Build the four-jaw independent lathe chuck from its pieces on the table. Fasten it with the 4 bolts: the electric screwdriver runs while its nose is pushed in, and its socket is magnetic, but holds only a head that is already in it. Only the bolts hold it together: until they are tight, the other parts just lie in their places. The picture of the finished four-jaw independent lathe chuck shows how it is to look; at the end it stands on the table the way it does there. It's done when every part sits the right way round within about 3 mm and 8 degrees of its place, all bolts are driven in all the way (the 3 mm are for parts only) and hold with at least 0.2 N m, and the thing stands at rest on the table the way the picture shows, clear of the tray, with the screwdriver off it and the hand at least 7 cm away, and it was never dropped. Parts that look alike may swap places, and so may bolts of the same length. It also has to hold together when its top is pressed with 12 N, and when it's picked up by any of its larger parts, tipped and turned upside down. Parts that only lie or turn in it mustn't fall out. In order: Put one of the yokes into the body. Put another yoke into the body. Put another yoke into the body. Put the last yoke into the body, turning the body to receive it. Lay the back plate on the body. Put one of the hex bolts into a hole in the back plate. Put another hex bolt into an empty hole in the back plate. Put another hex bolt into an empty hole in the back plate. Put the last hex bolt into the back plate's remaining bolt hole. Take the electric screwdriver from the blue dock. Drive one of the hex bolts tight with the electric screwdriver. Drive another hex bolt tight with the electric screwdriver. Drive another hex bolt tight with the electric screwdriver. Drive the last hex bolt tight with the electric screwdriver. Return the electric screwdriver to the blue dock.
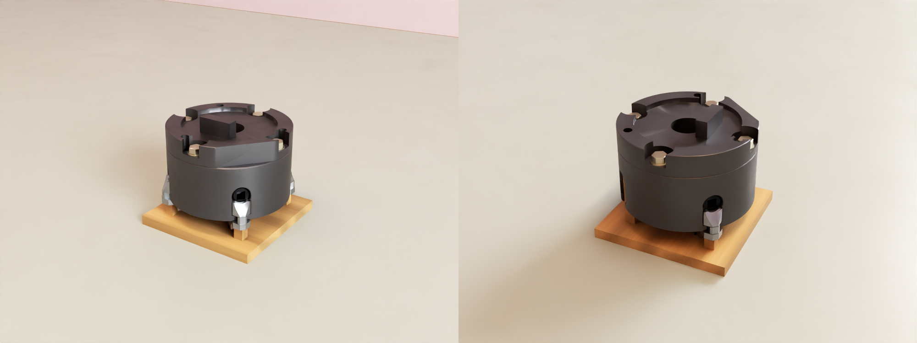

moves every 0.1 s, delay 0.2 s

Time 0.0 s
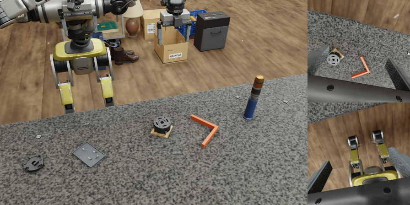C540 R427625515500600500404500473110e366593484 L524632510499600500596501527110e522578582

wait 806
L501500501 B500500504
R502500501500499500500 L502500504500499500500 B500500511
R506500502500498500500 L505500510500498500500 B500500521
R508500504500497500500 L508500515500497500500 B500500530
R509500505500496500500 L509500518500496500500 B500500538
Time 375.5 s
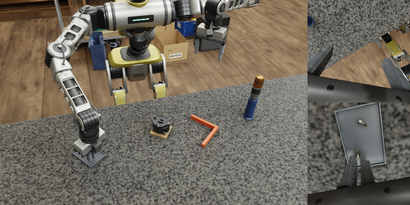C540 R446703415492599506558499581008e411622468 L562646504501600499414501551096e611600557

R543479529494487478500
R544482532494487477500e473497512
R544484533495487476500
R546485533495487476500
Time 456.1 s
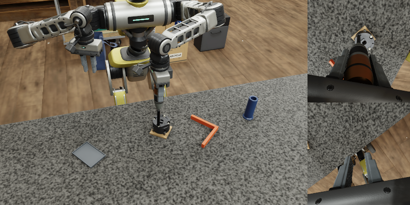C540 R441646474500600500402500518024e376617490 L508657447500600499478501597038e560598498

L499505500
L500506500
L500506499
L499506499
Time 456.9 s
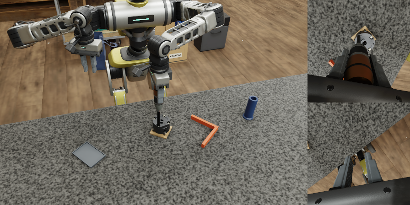C540 R441646474500600500402500518024e376617490 L508659447501600499478501597038e559599498

hold
L499505500
L500506500
hold
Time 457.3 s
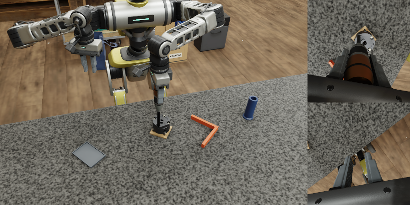C540 R441646474500600500402500519024e376617490 L508659447501600499478501597038e559599498

hold
L500505499
hold
hold
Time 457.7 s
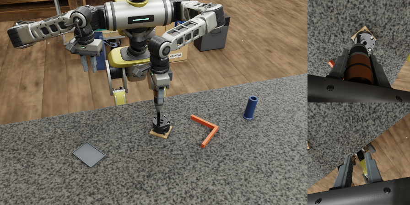C540 R441646474500600500402500518024e376617490 L508660447500600499478501597038e559600498

hold
hold
hold
hold
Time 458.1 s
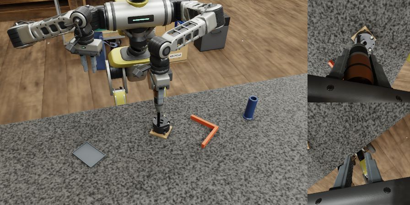C540 R441646474500600500402500518024e376617490 L508660447500600500478500597038e559600497

hold
hold
hold
hold
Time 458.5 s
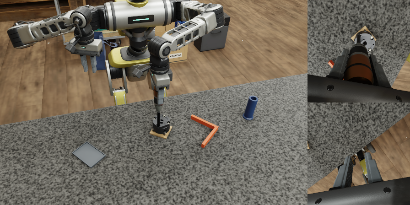C540 R441646474500600500402500518024e376617490 L508660447500600500478500597038e559600497

hold
hold
hold
hold
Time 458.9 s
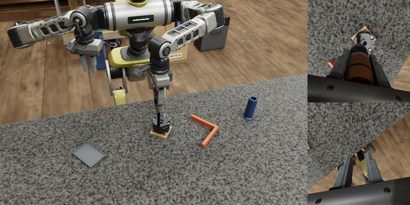C540 R441646474500600500402500518024e376617490 L509660447500600500477500597038e559600497

hold
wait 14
L500500499
L501494499
L502488503
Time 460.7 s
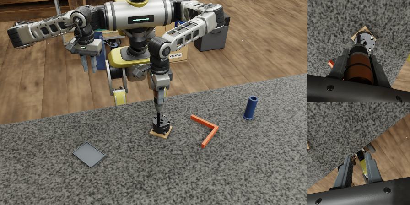C540 R441646474500600500402500518024e376617490 L508660447500600500478500597038e559600497

L504482509
L508482519e515485510
L513491530
L514498532
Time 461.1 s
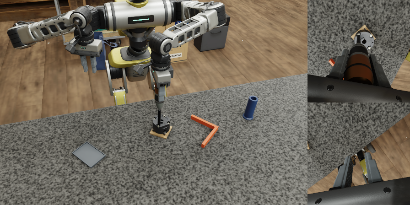C540 R441646474500600500402500519024e376617490 L510655450500600499478501597038e563596500

L510501525
L505502514
hold
L500500501
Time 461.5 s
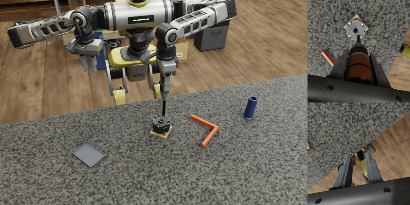C540 R441646474500600500402500518024e376617490 L515654460500600499478501597038e571594504

hold
hold
hold
hold
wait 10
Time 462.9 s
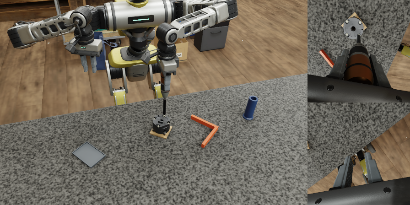C540 R441646474500600500402500518024e376617490 L515655462500600499478501597038e572594505

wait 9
L500500501
L500504501
L500506501
L499505500
L499503500
L500503500
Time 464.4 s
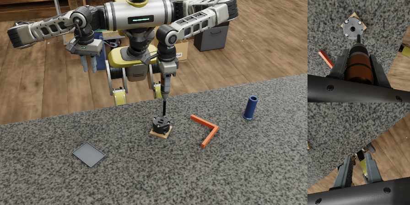C540 R441646474500600500402500518024e376617490 L515657462500600499478501597038e573595504

L500503500
L501505500
L501506500
L501506501
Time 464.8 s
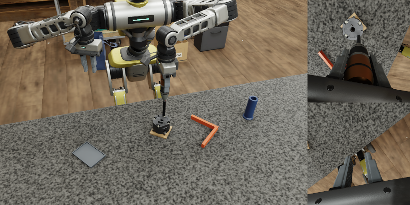C540 R441646474500600500402500518024e376617490 L515658462500600499478501597038e572595504

hold
L501505500
L500505499
hold
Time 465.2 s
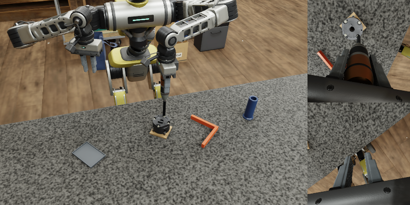C540 R441646474500600500402500518024e376617490 L515658462501600499477501597038e573595504

L500505500
hold
L499505500
hold
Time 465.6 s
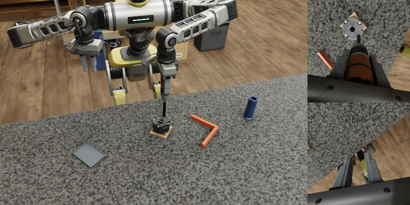C540 R441646474500600500402500518024e376617490 L515659462500600499478501597038e573596504

L500505500
L500505500
hold
L499505501
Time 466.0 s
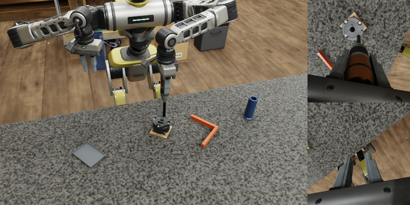C540 R440646474500600500402500518024e376617490 L515659462501600499477501597038e572596504

hold
hold
L500505500
hold
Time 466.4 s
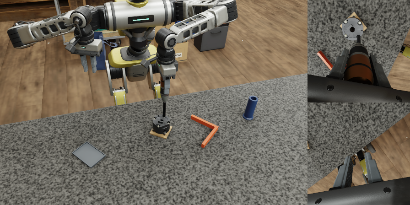C540 R441646474500600500402500518024e376617490 L515660462501600499477501597038e572596504

hold
hold
hold
hold
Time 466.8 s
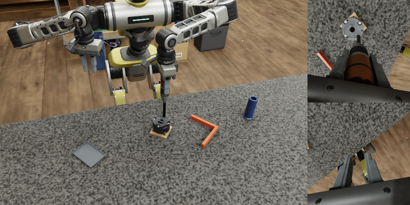C540 R441646474500600500402500518024e376617490 L515660462501600499478501597038e573596504

hold
hold
hold
hold
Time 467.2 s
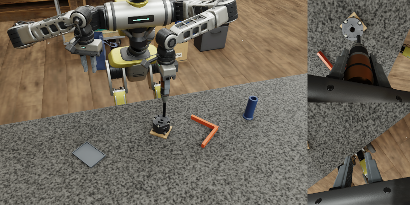C540 R441646474500600500402500518024e376617490 L515660462501600499478501597038e573596504

hold
hold
hold
hold
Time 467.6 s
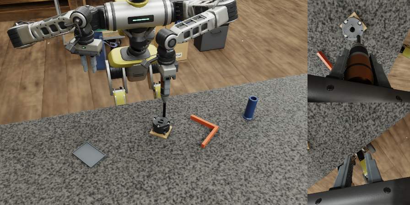C540 R441646474500600500402500518024e376617490 L515660462500600499477501597038e573596504

hold
hold
hold
hold
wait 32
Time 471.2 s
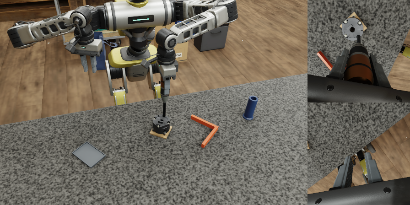C540 R441646474500600500402500518024e376617490 L515660462501600499477501597038e573596504

hold
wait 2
L499502500
L500495500
L501485500
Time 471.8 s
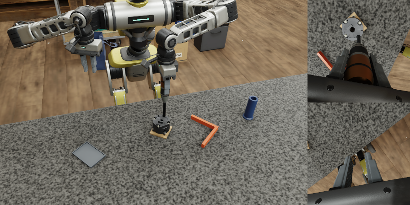C540 R441646474500600500402500518024e376617490 L515660462501600499477501597038e573596504

L510476502
L521470504e514485514
L535478507
L546487508
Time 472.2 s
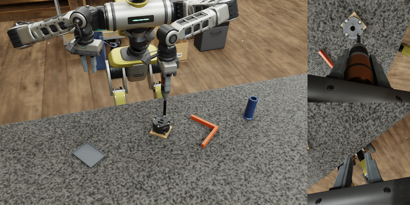C540 R440646473500600500402500518024e376617490 L516655462500600499478501597038e574594505

L552492510
L552493510
L552493509e528503529
L553493507
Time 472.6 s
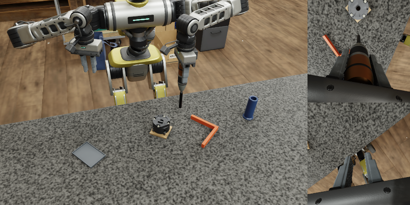C540 R441646473500600500402500518024e376617490 L534648466500600499478501597038e587592516

L554494507
L554496509
L554495510
L553493509e515504527
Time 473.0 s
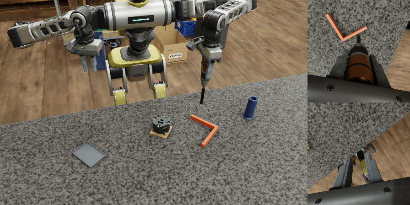C540 R441646474500600500402500518024e376617490 L560645470500600499478501597038e601596531

L552492508
L552492508
L551493508
L550493509
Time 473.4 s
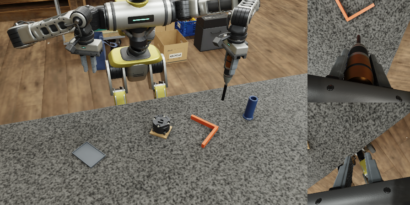C540 R441646474500600500402500518024e376617490 L580643473500600499478501597038e606598540

L546494508
L541496507
L533498505
L524499503
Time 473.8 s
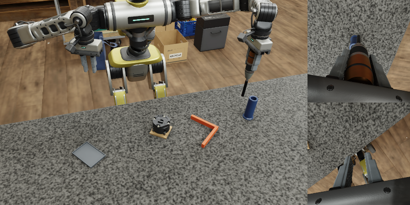C540 R441646474500600500402500518024e376617490 L602641477500600499478500597038e609601547

L512499501e499497501
hold
hold
L500498500
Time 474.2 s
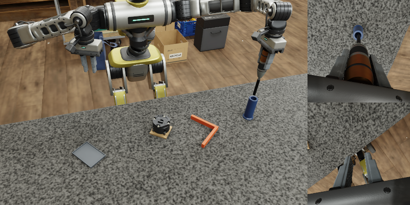C540 R441646474500600500402500518024e376617490 L613641478500600500478500597038e609601548

hold
hold
hold
hold
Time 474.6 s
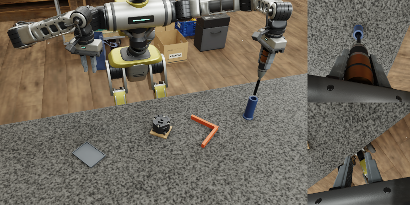C540 R441646474500600500402500518024e376617490 L613641478500600500478500597038e609601548

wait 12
L500505500
L502516500500500501500
L502529499
L501539498
L499543498
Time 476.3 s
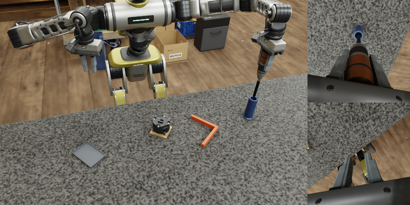C540 R441646474500600500402500518024e376617490 L613644478500600500478500597038e610602548

L499544500
L500537501
L501526501
L501516500
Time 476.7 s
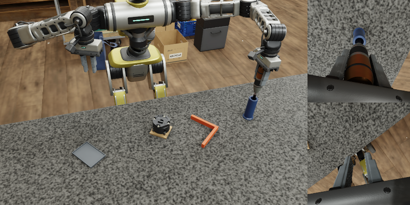C540 R441646474500600500402500518024e376617490 L613662477499600500478500597038e611608549

L500511500
L500506500
hold
hold
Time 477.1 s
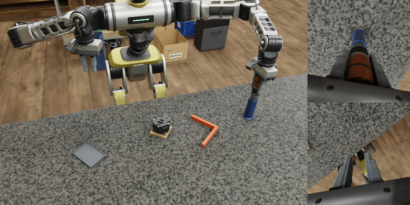C540 R441646474500600500402500518024e376617490 L613672478499600500478500597038e611611549

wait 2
L501503499500500500522
Le500497500
L500501500
hold
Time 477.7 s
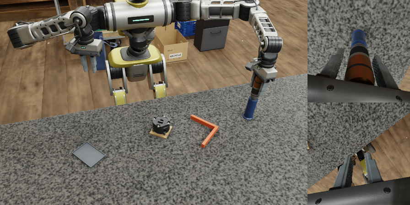C540 R441646474500600500402500519024e376617490 L613672477498600500478499597060e611611549

hold
L500493500
L500484500
L501472501
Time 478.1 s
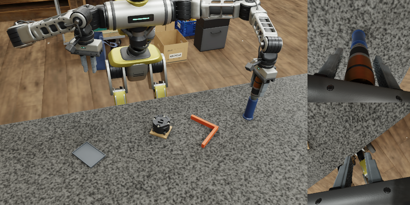C540 R441646474500600500402500518024e375616490 L613672478499600500478499597060e611610549

L502463502
L501458502
L498459502
L498467500
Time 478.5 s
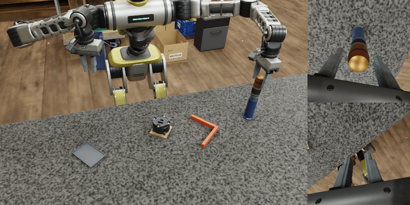C540 R441646474500600500402500519024e375616490 L614659478499600500478500597060e611608550

L500477500
L501488500
hold
L500500500
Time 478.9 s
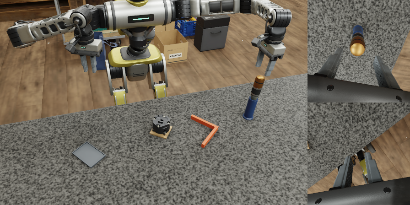C540 R441646474500600500402500518024e375616490 L614646478499600500478500597060e610604549

L500500500
hold
hold
hold
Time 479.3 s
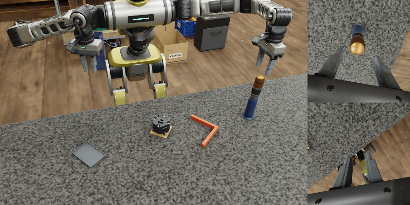C540 R441646474500600500402500518024e375616490 L613646478499600500478499597060e610604549

hold
hold
hold
hold
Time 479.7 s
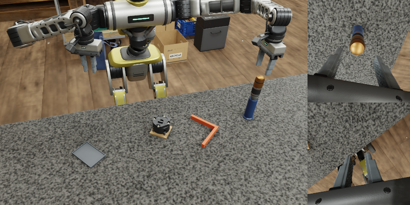C540 R441646474500600500402500518024e375616490 L614646478499600500478500597060e610604549

done
